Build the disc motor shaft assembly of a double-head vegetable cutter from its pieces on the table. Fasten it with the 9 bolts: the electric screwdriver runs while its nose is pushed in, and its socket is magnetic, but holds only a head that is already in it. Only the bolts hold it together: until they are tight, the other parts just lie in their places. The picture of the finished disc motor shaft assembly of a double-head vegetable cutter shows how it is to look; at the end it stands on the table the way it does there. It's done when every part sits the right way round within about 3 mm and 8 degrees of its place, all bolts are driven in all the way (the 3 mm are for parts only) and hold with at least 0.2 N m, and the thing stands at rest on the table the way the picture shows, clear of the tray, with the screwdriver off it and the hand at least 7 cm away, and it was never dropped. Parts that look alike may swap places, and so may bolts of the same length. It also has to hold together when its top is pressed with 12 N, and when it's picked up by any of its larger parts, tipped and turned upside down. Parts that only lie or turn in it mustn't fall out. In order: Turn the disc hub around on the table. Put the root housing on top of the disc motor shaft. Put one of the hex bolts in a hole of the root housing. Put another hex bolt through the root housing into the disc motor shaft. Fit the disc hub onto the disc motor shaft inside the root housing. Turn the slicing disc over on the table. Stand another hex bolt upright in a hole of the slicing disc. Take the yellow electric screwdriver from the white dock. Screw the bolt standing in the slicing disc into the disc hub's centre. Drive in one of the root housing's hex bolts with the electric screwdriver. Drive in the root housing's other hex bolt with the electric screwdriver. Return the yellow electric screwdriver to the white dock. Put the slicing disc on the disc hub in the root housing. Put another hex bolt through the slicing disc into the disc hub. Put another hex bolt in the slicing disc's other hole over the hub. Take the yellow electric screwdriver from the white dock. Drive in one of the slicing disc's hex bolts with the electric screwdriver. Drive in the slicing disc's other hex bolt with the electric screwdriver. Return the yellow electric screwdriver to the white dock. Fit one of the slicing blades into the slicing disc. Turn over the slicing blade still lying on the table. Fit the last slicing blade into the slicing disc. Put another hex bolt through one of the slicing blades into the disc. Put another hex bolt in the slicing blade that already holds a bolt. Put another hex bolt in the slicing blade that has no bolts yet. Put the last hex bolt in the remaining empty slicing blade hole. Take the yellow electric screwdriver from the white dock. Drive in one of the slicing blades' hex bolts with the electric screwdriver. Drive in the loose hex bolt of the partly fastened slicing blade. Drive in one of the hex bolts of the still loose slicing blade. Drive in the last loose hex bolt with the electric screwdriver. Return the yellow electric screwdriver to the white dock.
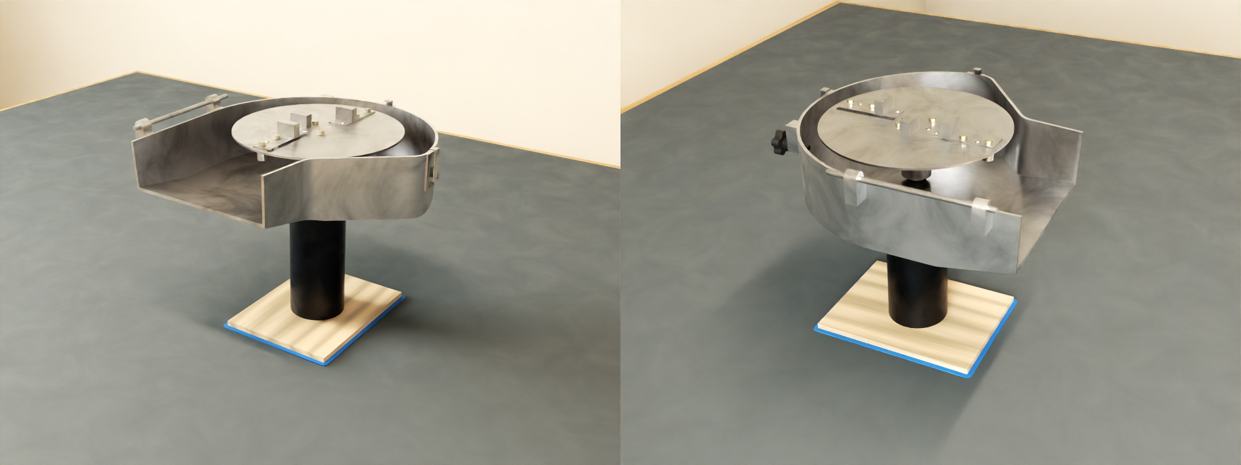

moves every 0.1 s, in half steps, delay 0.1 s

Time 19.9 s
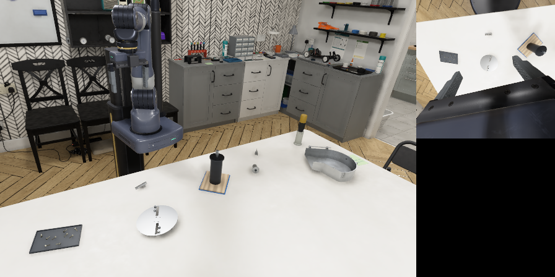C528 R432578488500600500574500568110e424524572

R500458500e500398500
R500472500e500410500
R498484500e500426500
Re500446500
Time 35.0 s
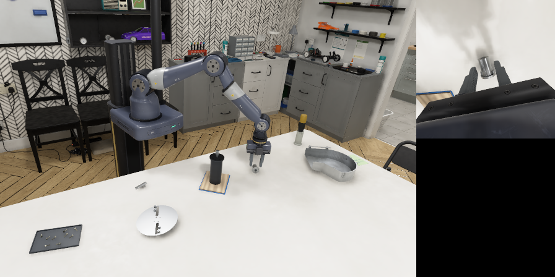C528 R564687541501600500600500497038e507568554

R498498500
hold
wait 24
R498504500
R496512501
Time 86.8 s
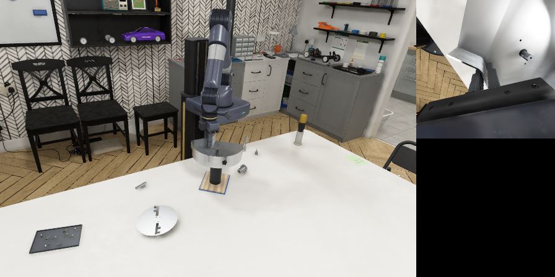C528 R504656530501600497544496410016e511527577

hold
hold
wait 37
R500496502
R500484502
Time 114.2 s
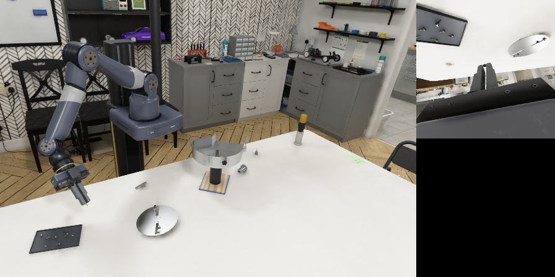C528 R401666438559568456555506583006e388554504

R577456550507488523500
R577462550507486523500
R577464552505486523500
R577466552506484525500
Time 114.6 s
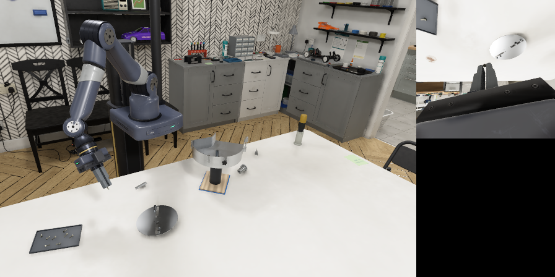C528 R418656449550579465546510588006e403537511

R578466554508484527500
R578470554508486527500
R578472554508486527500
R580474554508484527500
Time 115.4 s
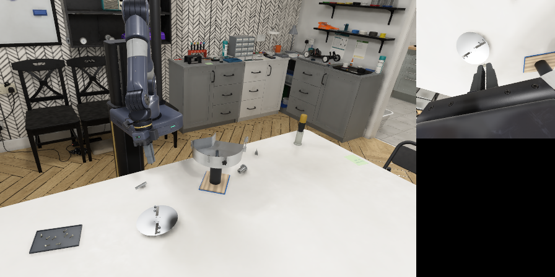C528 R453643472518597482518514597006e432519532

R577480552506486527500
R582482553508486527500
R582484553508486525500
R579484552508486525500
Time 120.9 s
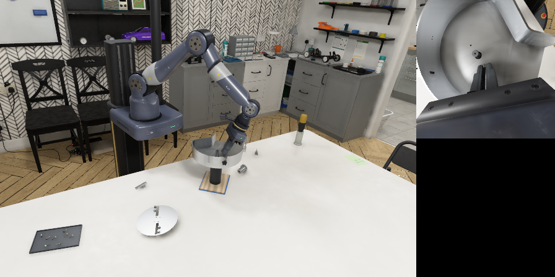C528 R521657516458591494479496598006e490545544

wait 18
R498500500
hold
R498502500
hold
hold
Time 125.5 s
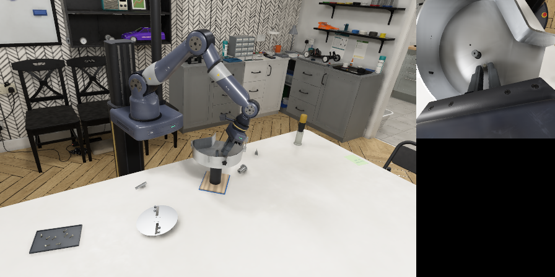C528 R521657516459591494479497598018e490545544

hold
hold
hold
hold
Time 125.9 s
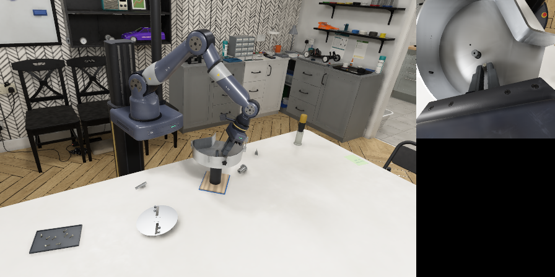C528 R521657516458591494479497598011e490545544

hold
hold
hold
hold
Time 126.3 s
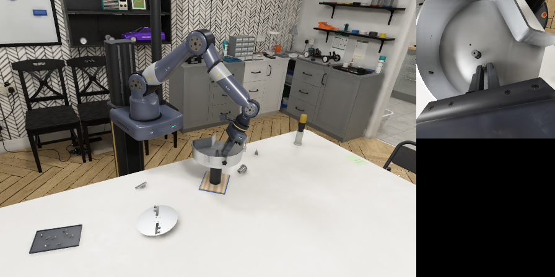C528 R521657516458591494479497598011e490545544

hold
hold
hold
hold
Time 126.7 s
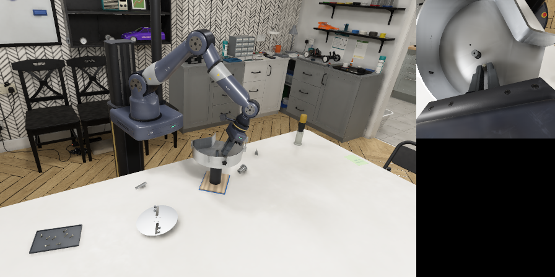C528 R521657516458591494479497598011e490545544

hold
hold
hold
hold
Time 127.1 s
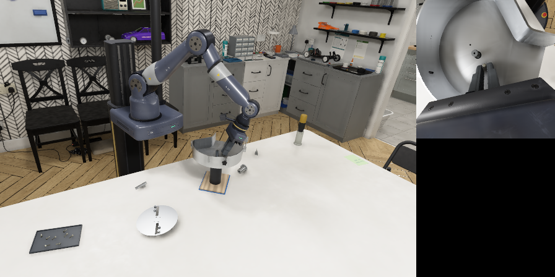C528 R521657516458591494479497598011e490545544

hold
hold
hold
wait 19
R496484501
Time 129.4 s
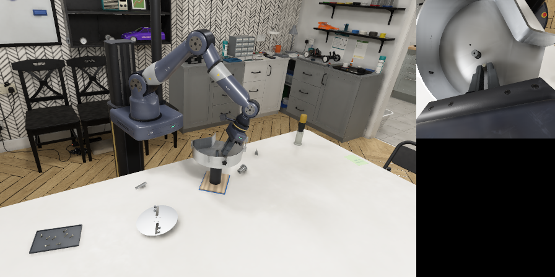C528 R521657516458591494479497598011e490545544

R496462501
R498440500
R500426500
R491430496
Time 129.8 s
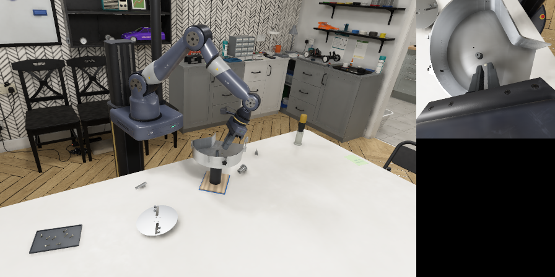C528 R521648516459591494479497598011e488541546

R479440488500498502508
R457456473499496504500
R435466457497494505500
R417478449497492505500
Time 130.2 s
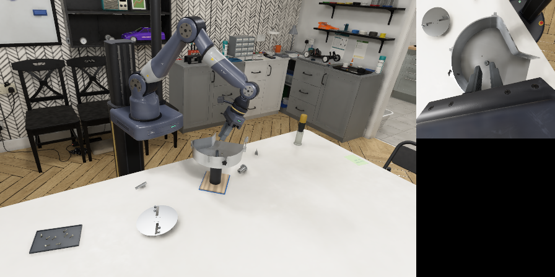C528 R515636512457590493477497597019e481533547

R410488445495492505500
R407498441494490508500
R409506441494488508500
R409508441494488508500
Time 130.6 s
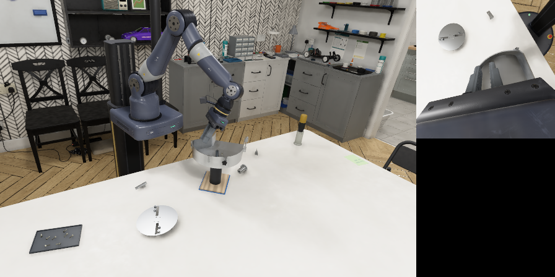C528 R496634499454588486470499595019e471528544

R407508441494488508500
R407508441494488510500
R407506441492486510500
R409508441492486510500
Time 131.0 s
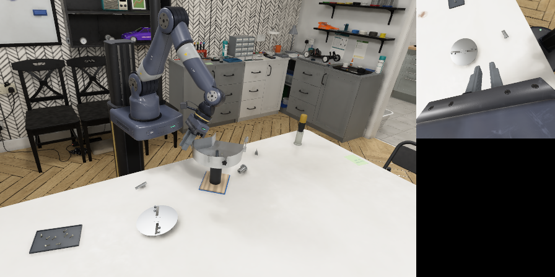C528 R476636486450584478461501592019e464525539

R407512441492486510500
R406516439492484510500
R410518438490484510500
R410520438490484510500
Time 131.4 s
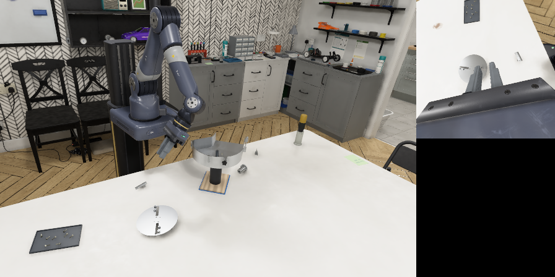C528 R456639473447579468451503587019e457525533

R409522441492484510500
R410524445492484510500
R412526446490484510500
R413524444490486510500
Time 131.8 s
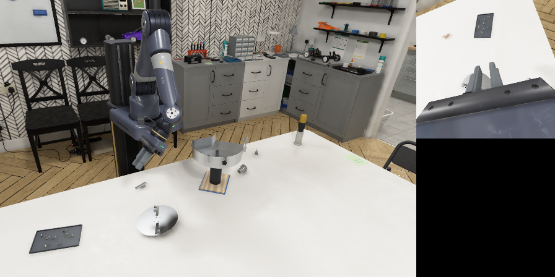C528 R436644460446573457441503581019e450528524

R411524442492486510500
R411524440492484510500
R413524442490484510500
R413528442490486508500
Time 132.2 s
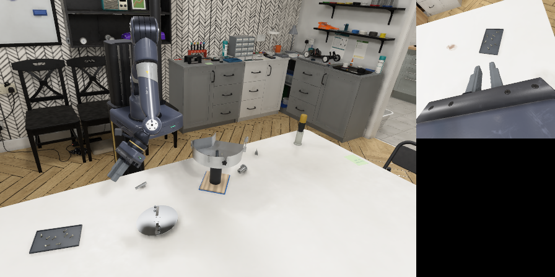C528 R417650448446566447432503573019e441533514

R417532443492486508500
R417536443494486510500
R420540446494486508500
R423544450492488508500
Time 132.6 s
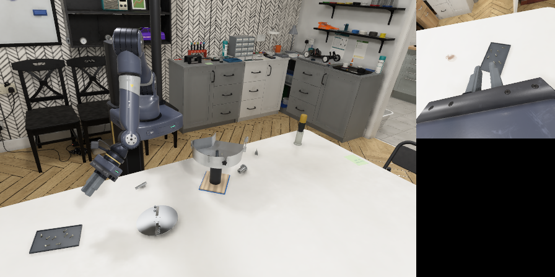C528 R399657435448559439425501566019e429543503

R425552449492490508500
R430560452493490506500
R433566456495490505500
R447574467495490505500
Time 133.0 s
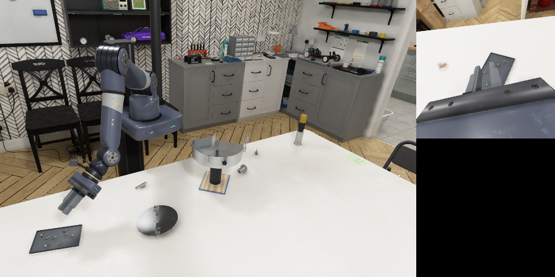C528 R383669425450554432420500560019e416556494

R463582480495492505500
R481572490
R495558497496498501500
R502536500498498500500
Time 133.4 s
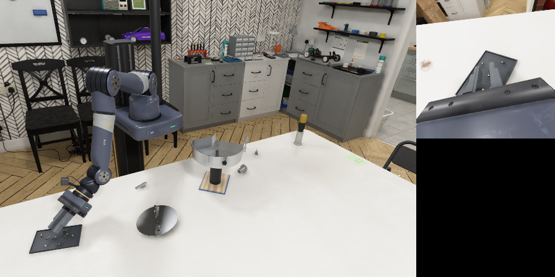C528 R375685420452551429417499556019e408574488

R502514502
hold
R500500502
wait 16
R500498502500500500493
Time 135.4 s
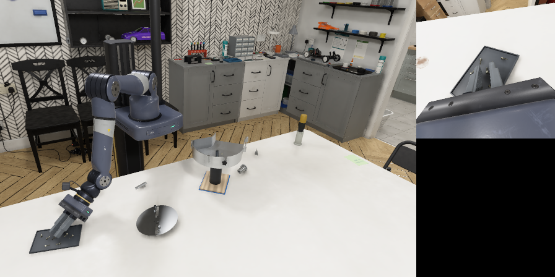C528 R376689420452551428417499555019e408579487

R500500500498502500500
R500502498
R500506498
R498506498
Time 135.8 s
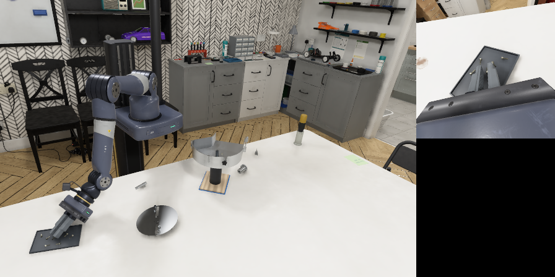C528 R376690420451550428417500556012e408580487

R500504500
R500504502
hold
R500502502
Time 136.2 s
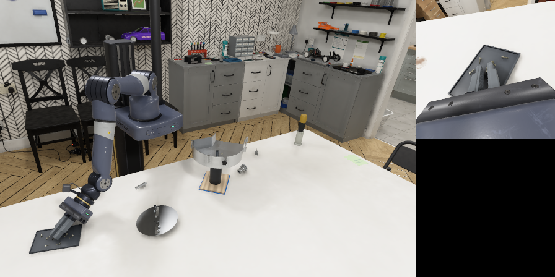C528 R375691420451550428417500556012e408581487

hold
R500498502
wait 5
R500500500500500500488
hold
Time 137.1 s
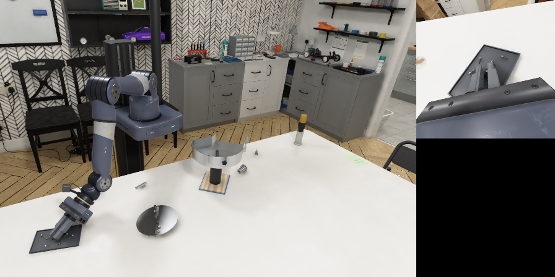C528 R375691420451550428417500556012e408581487

hold
hold
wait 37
R500498502
R500484502
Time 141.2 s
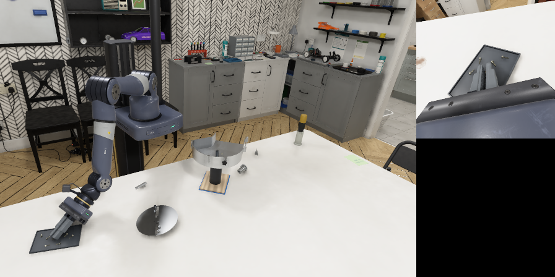C528 R375691420451550428417500556006e408581487

R500466502502500500500
R510444506503502497500
R522428514506504492500
R539424526508504490500
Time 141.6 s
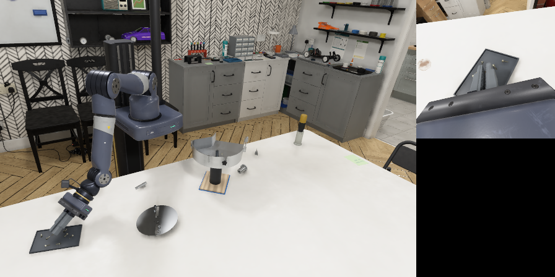C528 R376684420451551429417500556006e409574488

R555428537510504488500
R565438545513504487500
R571446550515504484500
R573452551514504482500
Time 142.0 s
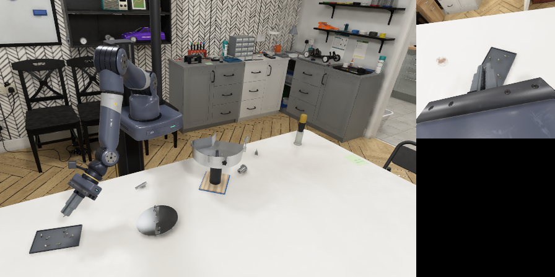C528 R387669427455561435419502559006e416554495

R573456551516506482500
R577462552516506480500
R577468552516506480500
R575474551518506480500
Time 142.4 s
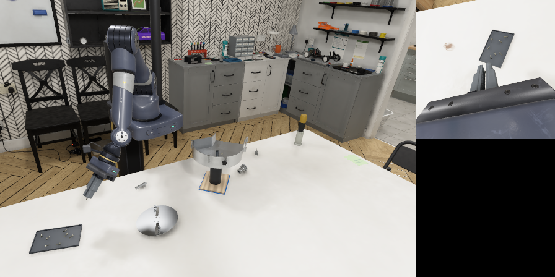C528 R404659439461573444422506562006e425539506

R573478549518504482500
R568482546516504482500
R565482545514506482500
R568482546516506480500
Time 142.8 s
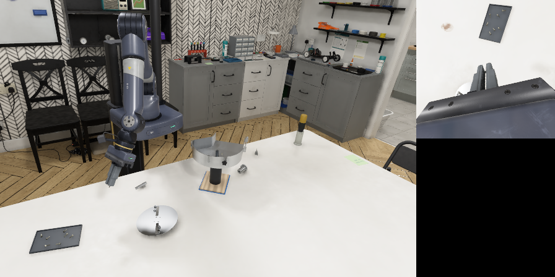C528 R419654449470584455426509566006e431530515

R571482550518506480500
R577480552520506479500
R584480555519506477500
R589480558521506475500
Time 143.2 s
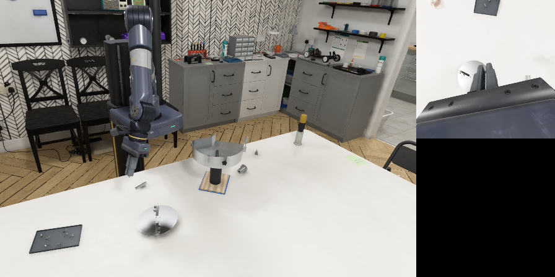C528 R435650459481592467430511571006e435525523

R587482560521506477500
R590482562521506477500
R590480562521506477500
R587480558519506477500
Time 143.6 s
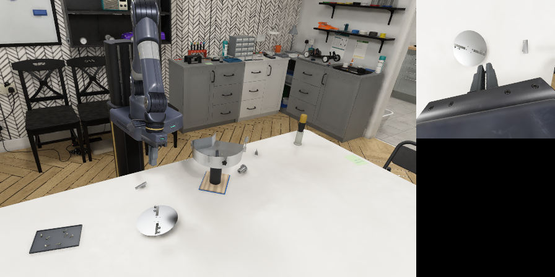C528 R454646472496598481436512576006e439520531

R589478558519506477500
R589478558519506477500
R591480557518506480500
R590482555518504480500
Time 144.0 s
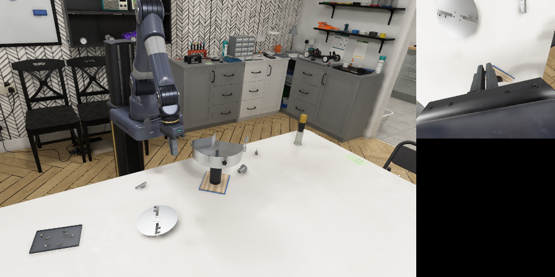C528 R473641485512599495441511580006e442518536

R588482554516504482500
R587486556514504482500
R585492559513504485500
R578500554511504487500
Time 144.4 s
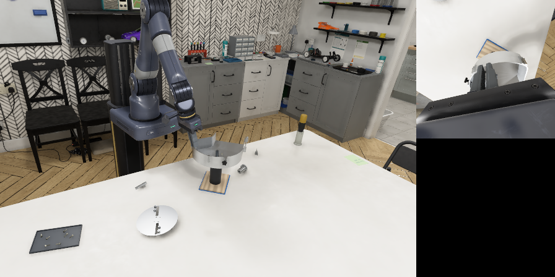C528 R492638497525597505445509583006e447518540

R563508543508502490500
R543520529506502492500
R522532516
R508548506502500498500
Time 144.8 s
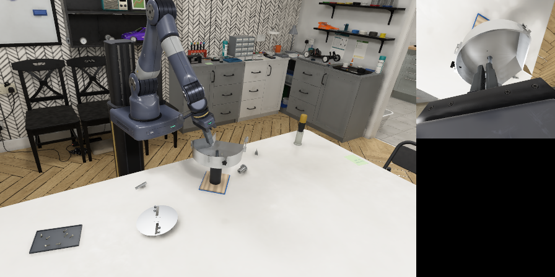C528 R507640506532594511448508585006e453519541

R500560502
R496558501
R496546501
R496526501
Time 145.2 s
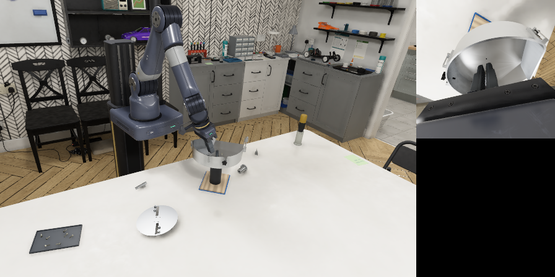C528 R508652507533594512448508585006e459525534

R498508500
hold
hold
hold
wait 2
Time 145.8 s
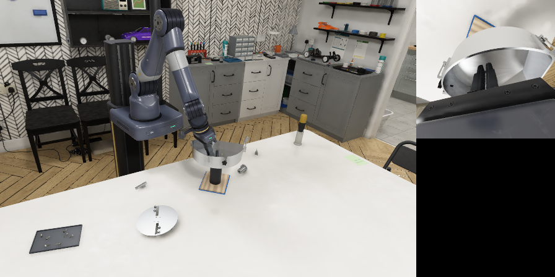C528 R507655507533594511448508585006e460527532

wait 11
R498502500
R498506498
R498508498
hold
R500502500
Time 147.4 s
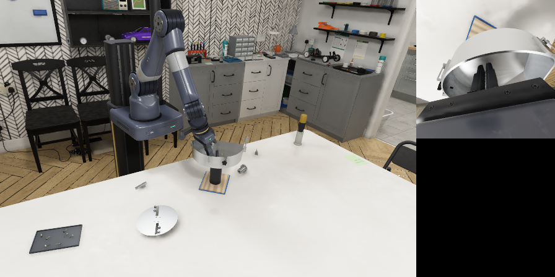C528 R507656507533594511448508585006e461528532

hold
hold
R500500502
hold
hold
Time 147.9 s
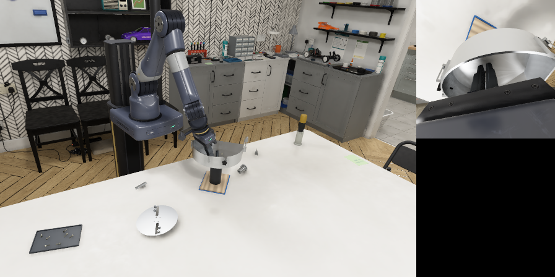C528 R508657507533594511448508585006e461528532

hold
R498502500
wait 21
R497500503
hold
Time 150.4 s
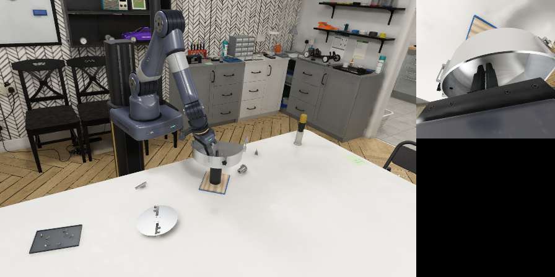C528 R508657507533594511448508585006e461528531

R496502501
hold
hold
R498500500
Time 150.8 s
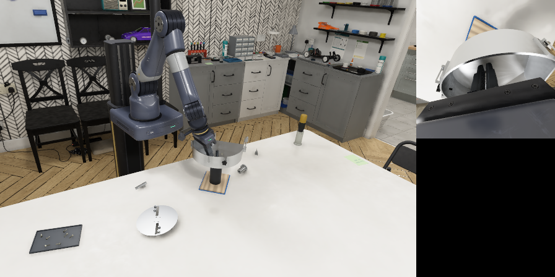C528 R507657507533594511448508585006e461528531

hold
hold
hold
hold
hold
hold
hold
hold
R498500500
hold
hold
R498500500
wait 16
R498500500500500500514
hold
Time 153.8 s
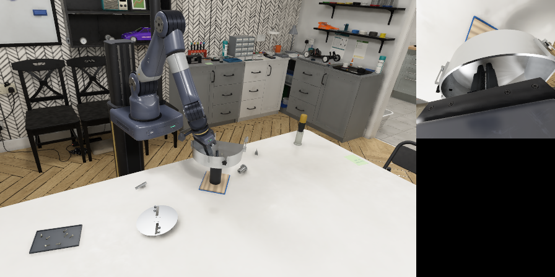C528 R507657507533594511448508585007e461528531

R497500503
R497500503500500500490
hold
hold
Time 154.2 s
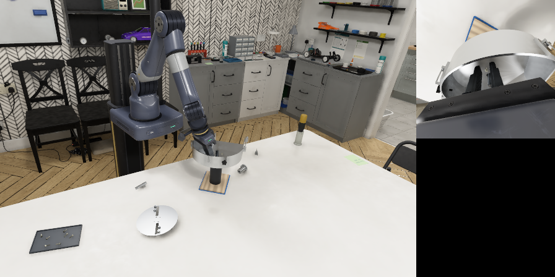C528 R507657508533594512448508585015e461528531

hold
hold
hold
hold
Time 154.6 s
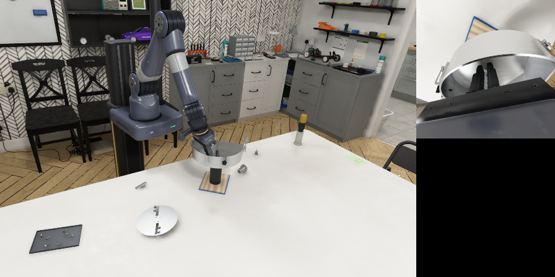C528 R507657507533594511448508585010e461528531

hold
hold
hold
hold
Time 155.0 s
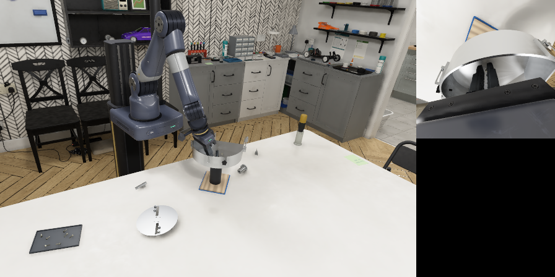C528 R507657507533594511448508585010e461528531

hold
hold
hold
hold
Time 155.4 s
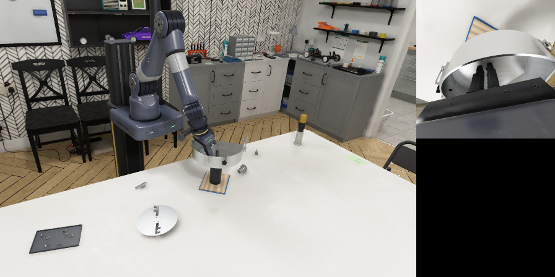C528 R507657507533594511448508585010e461528531

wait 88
R498484500
R498464500
R498444502
R500432502
